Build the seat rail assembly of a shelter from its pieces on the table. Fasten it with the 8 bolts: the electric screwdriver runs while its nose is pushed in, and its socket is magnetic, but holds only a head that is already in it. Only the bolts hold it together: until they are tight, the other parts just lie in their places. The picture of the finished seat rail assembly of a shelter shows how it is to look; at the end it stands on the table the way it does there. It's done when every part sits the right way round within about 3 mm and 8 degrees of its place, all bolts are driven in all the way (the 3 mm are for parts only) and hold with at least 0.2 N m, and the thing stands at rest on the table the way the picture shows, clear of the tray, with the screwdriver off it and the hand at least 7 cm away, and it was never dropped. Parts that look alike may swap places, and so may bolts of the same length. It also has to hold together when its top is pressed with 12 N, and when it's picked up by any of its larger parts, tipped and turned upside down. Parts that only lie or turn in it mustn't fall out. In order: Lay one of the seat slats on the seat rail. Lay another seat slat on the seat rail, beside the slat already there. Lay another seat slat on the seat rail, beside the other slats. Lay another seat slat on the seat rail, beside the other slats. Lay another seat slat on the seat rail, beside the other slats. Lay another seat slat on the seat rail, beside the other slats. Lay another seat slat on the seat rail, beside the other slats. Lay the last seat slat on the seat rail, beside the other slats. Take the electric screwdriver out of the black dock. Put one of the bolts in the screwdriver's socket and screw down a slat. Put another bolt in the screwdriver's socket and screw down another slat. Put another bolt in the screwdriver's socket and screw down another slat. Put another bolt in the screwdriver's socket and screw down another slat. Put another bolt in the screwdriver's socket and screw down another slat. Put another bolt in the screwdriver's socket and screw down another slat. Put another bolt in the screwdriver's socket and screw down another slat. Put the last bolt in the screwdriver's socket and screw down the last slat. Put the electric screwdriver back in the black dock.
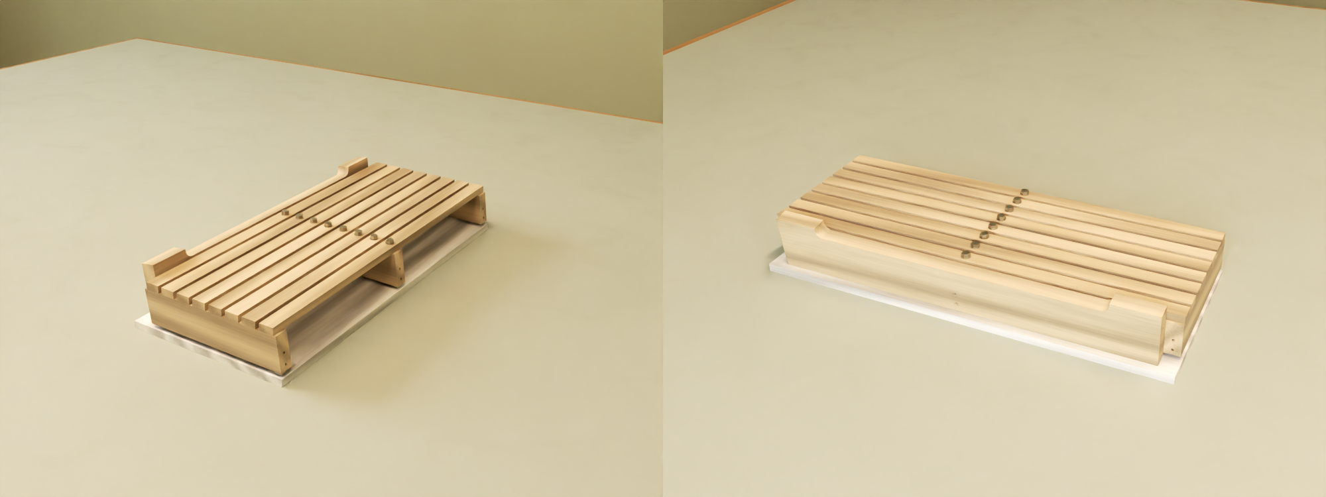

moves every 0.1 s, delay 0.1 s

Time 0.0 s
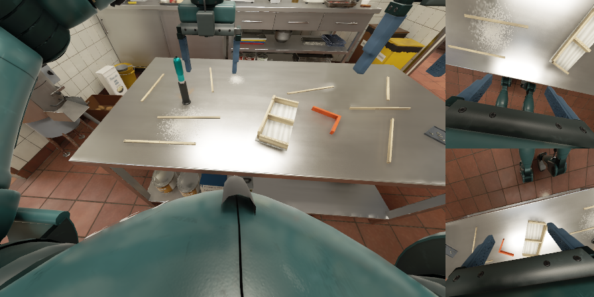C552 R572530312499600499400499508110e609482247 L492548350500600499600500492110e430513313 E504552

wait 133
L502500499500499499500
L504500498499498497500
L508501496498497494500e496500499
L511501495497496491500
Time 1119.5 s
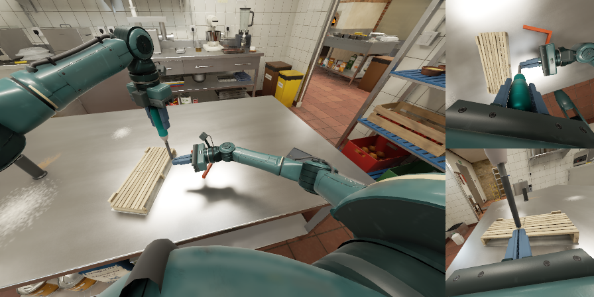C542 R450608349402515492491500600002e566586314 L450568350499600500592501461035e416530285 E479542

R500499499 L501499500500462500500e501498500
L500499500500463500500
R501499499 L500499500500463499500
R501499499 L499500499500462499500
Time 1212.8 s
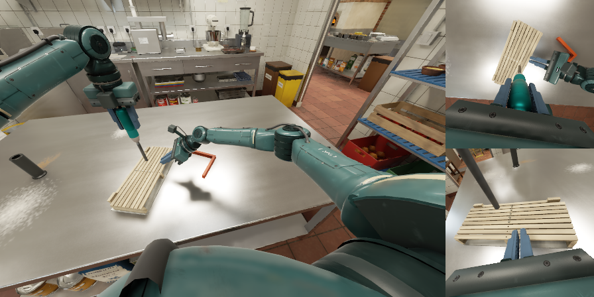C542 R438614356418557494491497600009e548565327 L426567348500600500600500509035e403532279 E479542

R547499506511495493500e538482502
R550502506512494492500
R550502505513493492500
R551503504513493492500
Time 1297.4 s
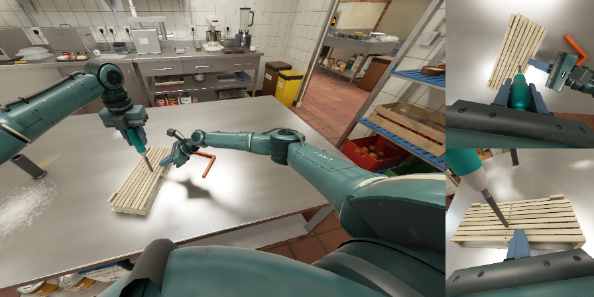C542 R434619355417556493492499600000e543568325 L426584348500600500600500509035e401542278 E479542

R500502500 L500504500
R500502501 L500505500
L500505500
R500501501 L500506500
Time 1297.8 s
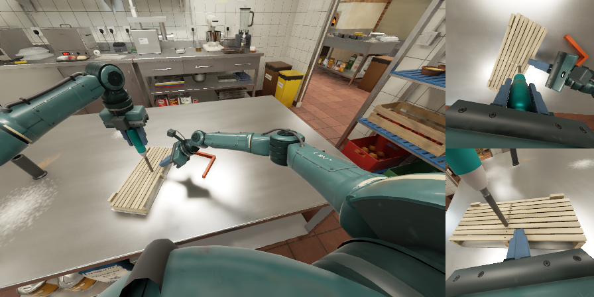C542 R434619355417556493492499600000e543568325 L426584348500600500600500509035e401542278 E479542

R500501500
R500501500
R500501500
R500502501
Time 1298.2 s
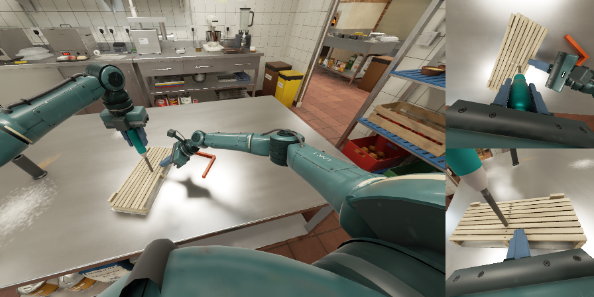C542 R434620355417556493492499600000e543569325 L426585348500600500600500509035e401542278 E479542

L500505500
R499501500
hold
hold
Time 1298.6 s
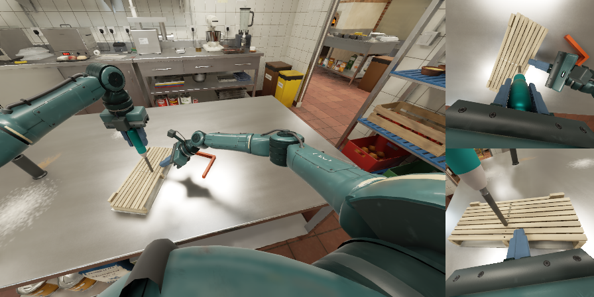C542 R434620355417556493492499600000e543569325 L426585348500600500600500509035e401542278 E479542

hold
hold
hold
L500505501
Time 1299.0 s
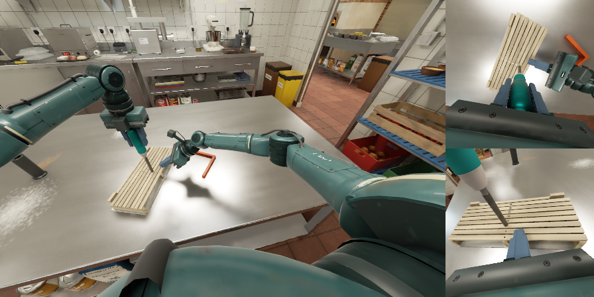C542 R434620355417556493492499600000e542569325 L426585348500600500600500509035e401542278 E479542

hold
hold
L500505500
hold
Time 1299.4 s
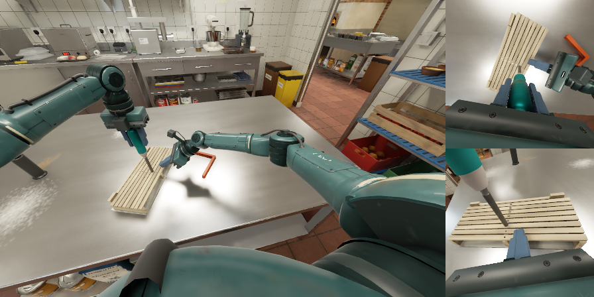C542 R434620355417556493492499600000e542569325 L426585348500600500600500509035e401542278 E479542

hold
hold
hold
L499505500
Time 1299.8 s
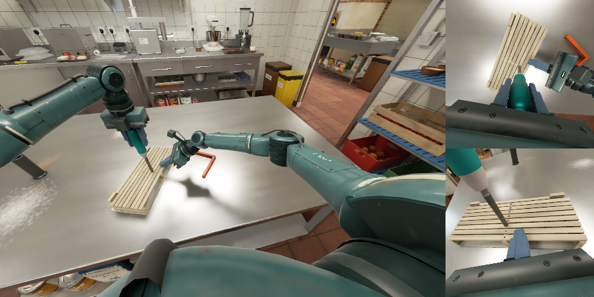C542 R434620355417556493492499600000e542569325 L426585348500600500600500509035e401542278 E479542

hold
L500505500
hold
hold
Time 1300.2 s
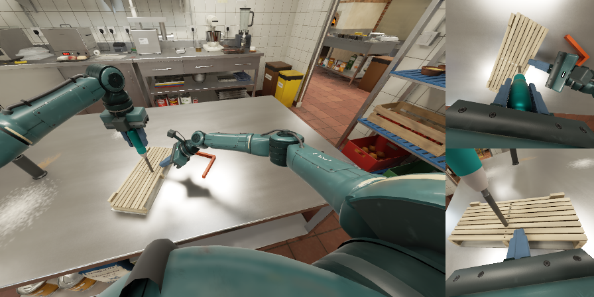C542 R434620355417556493492499600000e542569325 L426585348500600500600500509035e401542278 E479542

hold
hold
L500505500
hold
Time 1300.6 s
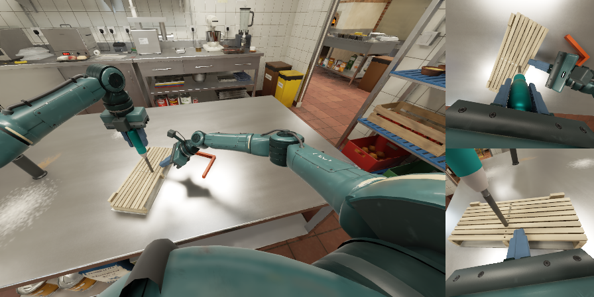C542 R434620355417556493492499600000e542569325 L426585348500600500600500509035e401542278 E479542

hold
hold
hold
L500505500
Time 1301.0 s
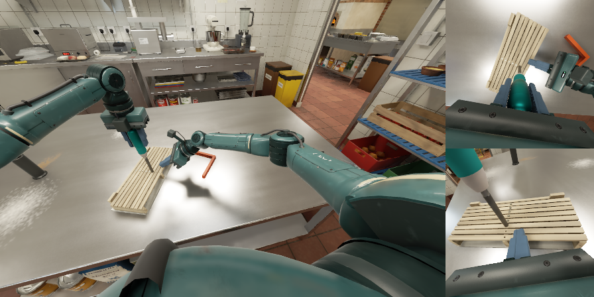C542 R434620355417556493492499600000e542569325 L426585348500600500600500509035e401543278 E479542

hold
hold
L500505500
hold
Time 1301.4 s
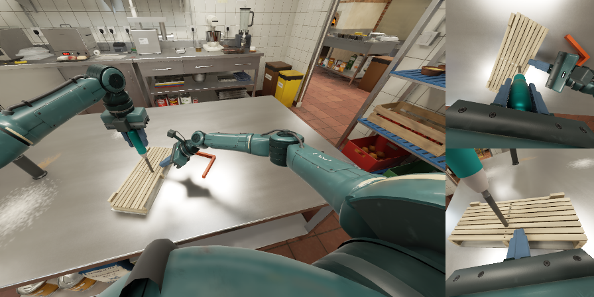C542 R434620355417556493492499600000e542569325 L426585348500600500600500509035e401543278 E479542

hold
L500505500
hold
L500505501
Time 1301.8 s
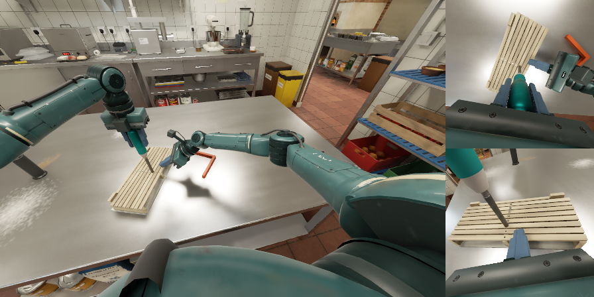C542 R434620355417556493492499600000e542569325 L426586348500600500600500509035e401543278 E479542

hold
hold
hold
hold
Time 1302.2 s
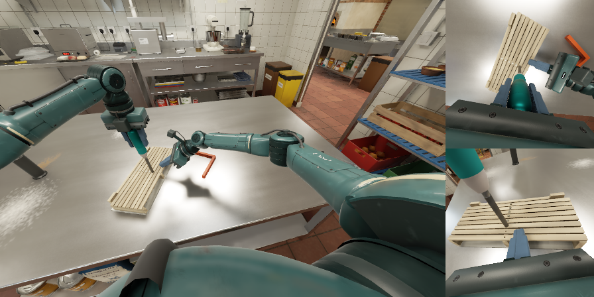C542 R434620355417556493492499600000e542569325 L426586348500600500600500510035e401543278 E479542

L500503500
L500501500
L500499500
L500499500
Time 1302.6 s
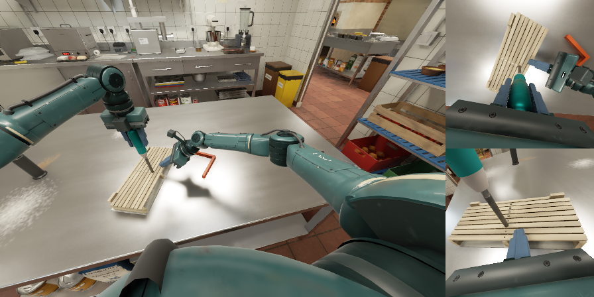C542 R434620355417556493492499600000e542569325 L426585348500600500600500509035e401543278 E479542

hold
L500500500
hold
hold
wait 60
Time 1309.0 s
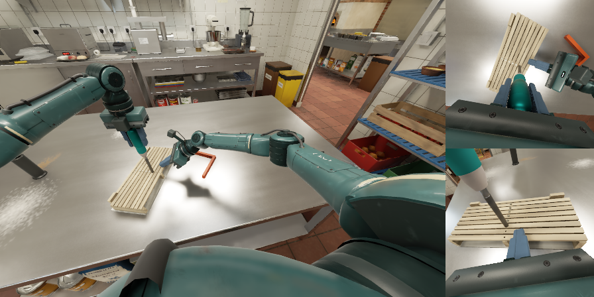C542 R434620355417556493492499600000e543569325 L426585348500600500600500509035e401542278 E479542

hold
hold
hold
hold
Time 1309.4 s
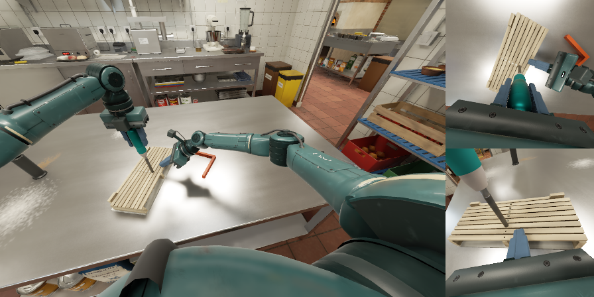C542 R434620355417556493492499600000e543569325 L426585348500600500600500509035e401542278 E479542

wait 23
L500499500
R500501500 L500497500
L500495500
L500491500
L500486499
L501483499
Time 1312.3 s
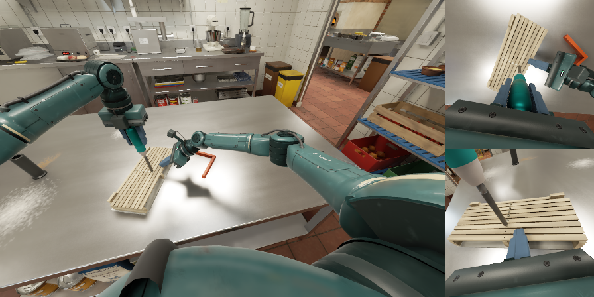C542 R434620355417556493492499600000e543569325 L426583348500600500600500509035e401542278 E479542

L503478499
L505475499
L507475500
R501500500 L507478500
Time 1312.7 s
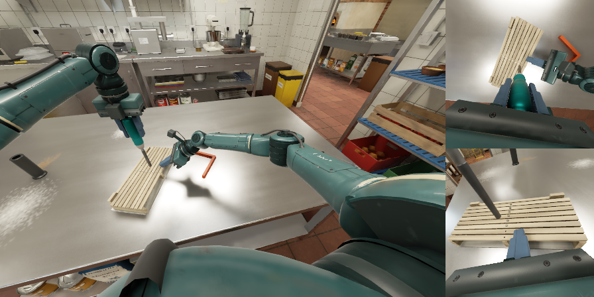C542 R434620355417556493492499600000e543569325 L428574347500600500600500509035e402538278 E479542

R503498500 L506483500
R506494500 L503489499
R511488501501500500500
R518485502503498499514
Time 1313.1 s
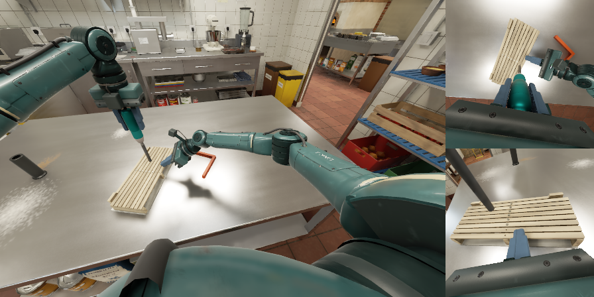C542 R436618355417556494492499600000e544568325 L430567347500600500600500509035e404534279 E479542

R527487505507496498511
R536490506511494497500
R544496507515492495500 L501499500
R548500507518490494500e537486499
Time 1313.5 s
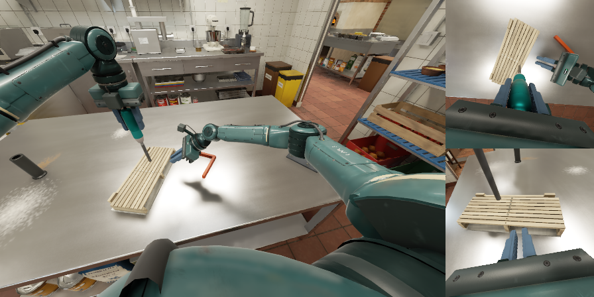C542 R449614357420559496485487598011e555563327 L430568347500600500600500509035e404534279 E479542

R549503507519488493500
R549503507519487493500
R550503508518487493500
R551502508518487492500
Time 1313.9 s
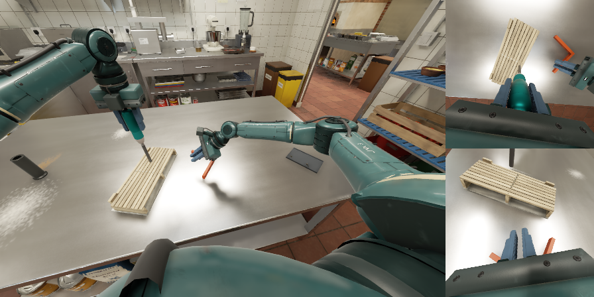C542 R470615360426568500467463587011e571559325 L430568347500600500600500509035e404534279 E479542

R551503508518487492500e533489490
R551503508518486492500
R551503508517485491500
R550502508516485491500
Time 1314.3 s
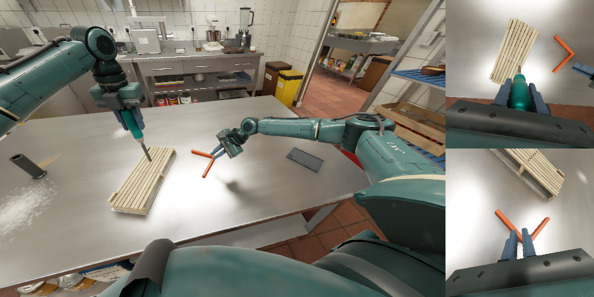C542 R492616364434575506446448566011e586555321 L430567347500600500600500509035e404534279 E479542

R549503508516485491500
R549503508515484490500
R550502508515484490500e522490486
R551501507514484490500 Le498498499
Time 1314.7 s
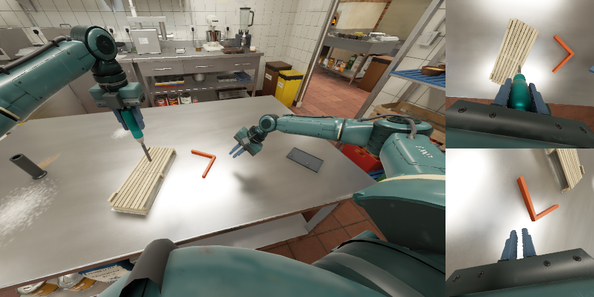C542 R513616367444582510426445538011e597552314 L430567347500600500600500509035e404534279 E479542

R551501507514484490500e520492484
R550501509514483489500 Le499497499
R551504509513483488500
R551501510512483489500
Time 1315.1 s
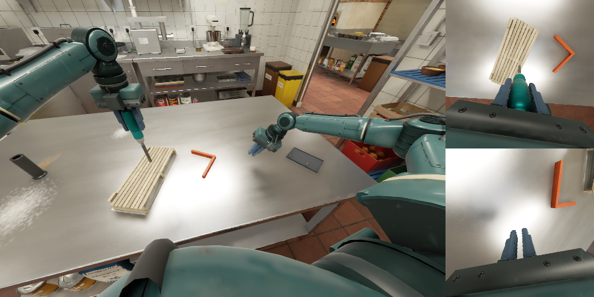C542 R532617370452587514414450512011e605548308 L430568347500600500600500509035e404534279 E479542

R551504509511482488500
R550503510511482488500
R550503510511482488500
R551503509510482488500
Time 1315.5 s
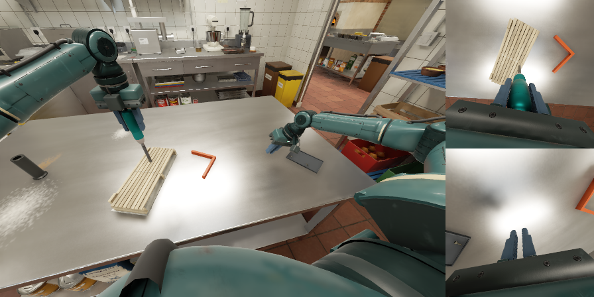C542 R556619375464591519408469477011e611547302 L430569347500600500600500509035e404534279 E479542

R551501509510482487500
R549501508509482487500
R544501506507484489500
R535501505505487491500
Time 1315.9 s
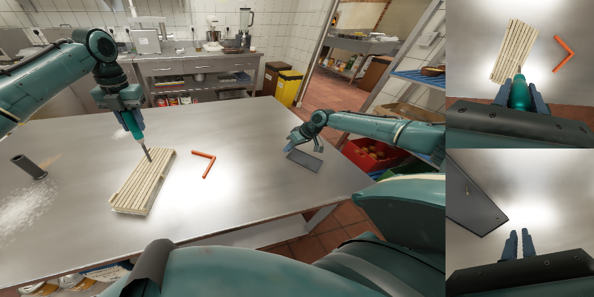C542 R577620378475594524414490450011e614546297 L430568347500600500600500509035e404534279 E479542

R524501504504491493500
R514501503502494496500
R506500501501498498500
hold
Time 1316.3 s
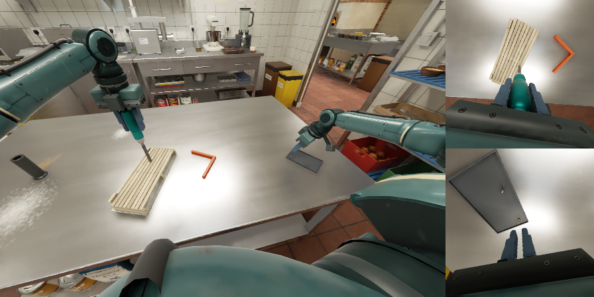C542 R586620380480595525420499440011e615546296 L430568347500600500600500509035e404534279 E479542

hold
R500500500500500500500
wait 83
R499504501500503500500
R498508503500508500500
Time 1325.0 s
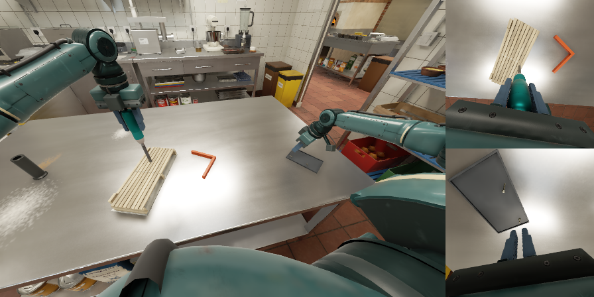C542 R586620380480595526420500440011e615546296 L430568347500600500600500509035e404534279 E479542

R497514505500513500500
R497517507500516500500
R497518506500514500500
R498515503500510500500
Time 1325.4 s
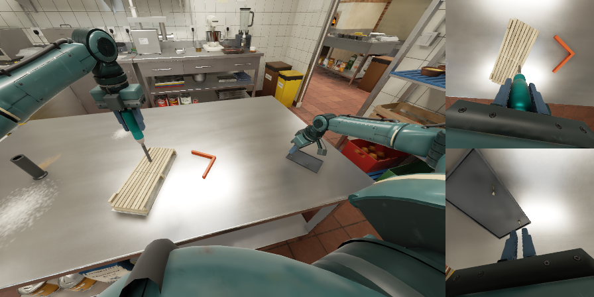C542 R585626382486595529410499457011e613548298 L430568347500600500600500509035e404534279 E479542

R499510501500505500500
R500506500
hold
hold
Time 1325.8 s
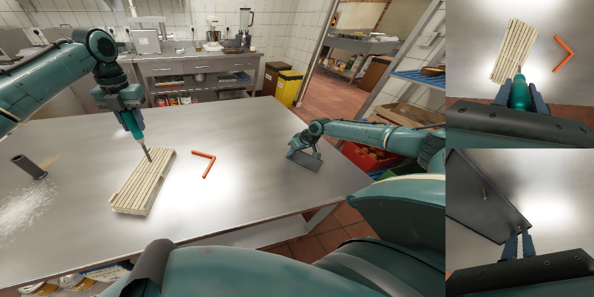C542 R584630383488595530407499463011e612549300 L430568347500600500600500509035e404534279 E479542

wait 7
R500501500
R500502500
R500503500
R500503500
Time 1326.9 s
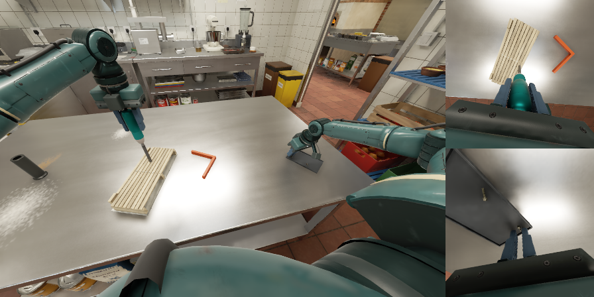C542 R584631383488595530407499463011e612549300 L430568347500600500600500509035e404534279 E479542

R499503500
R500500500
hold
hold
hold
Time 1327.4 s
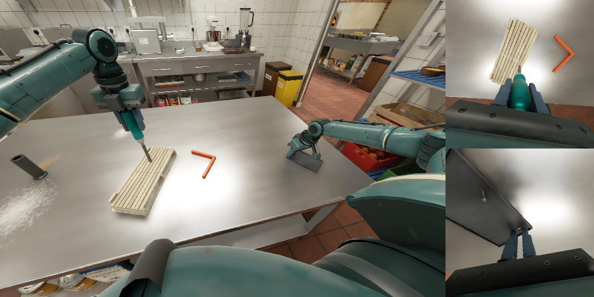C542 R584631383488595530407499463011e612550300 L430568347500600500600500509035e404534279 E479542

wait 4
R499500500500500500489
hold
hold
R501501500
hold
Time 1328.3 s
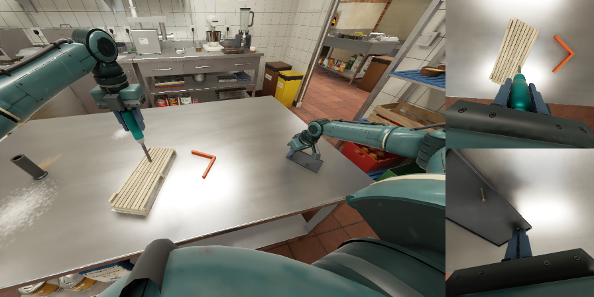C542 R584631383488595530407499463002e612550300 L430568347500600500600500509035e404534279 E479542

hold
hold
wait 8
R502500498
R504500497
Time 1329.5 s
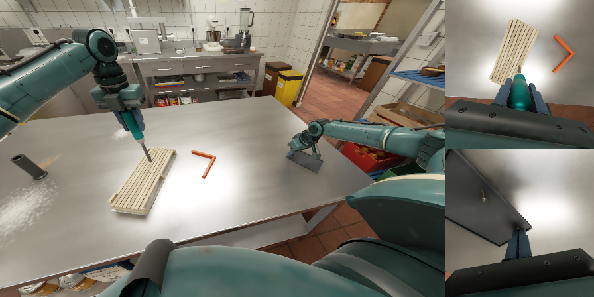C542 R584631383488595530407499463002e612550300 L430568347500600500600500509035e404534279 E479542

R505499496
R504499497
hold
R500500500500500500514
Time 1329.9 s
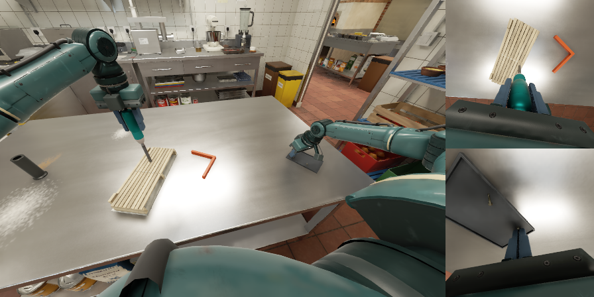C542 R586631381488595530407499463002e613549299 L430568347500600500600500509035e404534279 E479542

R500500500500500500507
hold
hold
R500500500498500499500
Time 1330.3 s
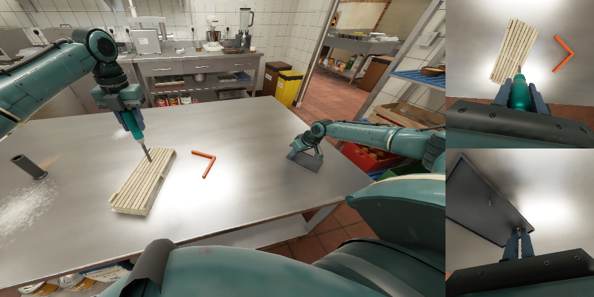C542 R586631381488595529407499463007e613549299 L430568347500600500600500509035e404534279 E479542

R500501499493500497500
R500501499488500495500
R500501499485500494500
R500501499485500494500
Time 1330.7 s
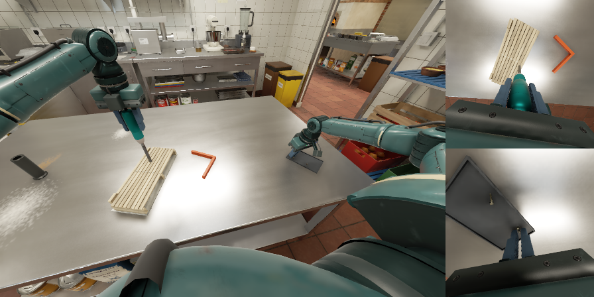C542 R586631381492598518407499463007e610550302 L430568347500600500600500509035e404534279 E479542

R500501499486500494500
R501501499489500495500
hold
hold
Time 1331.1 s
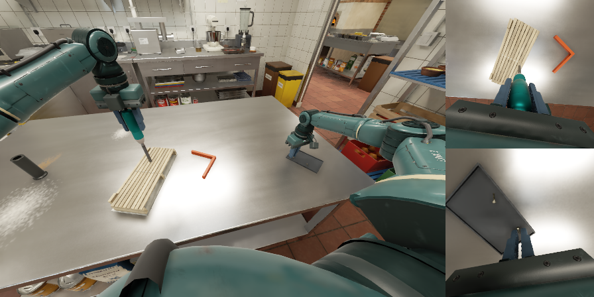C542 R586632381500600500407500463007e602552310 L430568347500600500600500509035e404534279 E479542

R500500500500500500500
hold
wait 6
R500501500
R500502499
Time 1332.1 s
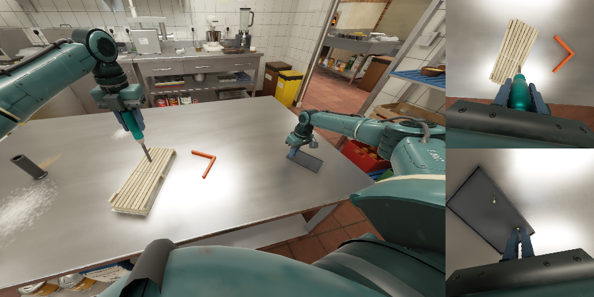C542 R586632381500600499407500463007e601552311 L430568347500600500600500509035e404534279 E479542

R500502499
R500502500
hold
R500500500
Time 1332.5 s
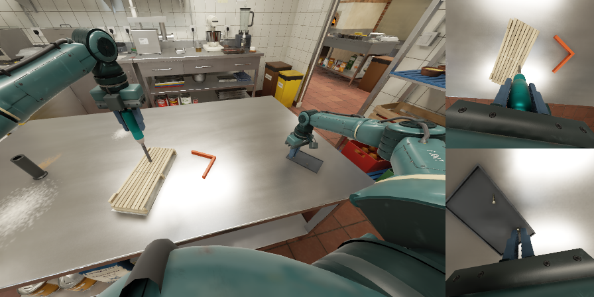C542 R586632381500600500407500463007e601553311 L430568347500600500600500509035e404534279 E479542

hold
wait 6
R500500500500500500493
hold
hold
